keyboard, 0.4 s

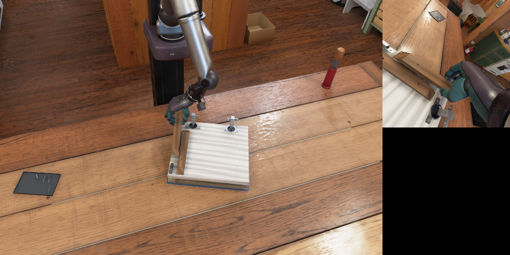R -42 990 936, 0 100 0, -100 0 -1, 21, tips 15 30 123, 21 66 125, 4 67 124, -13 66 122, -28 65 109. Base. Camera 1087, 1 74 68, 100 -1 0

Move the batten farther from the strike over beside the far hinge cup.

> d15 r40 s5 x14
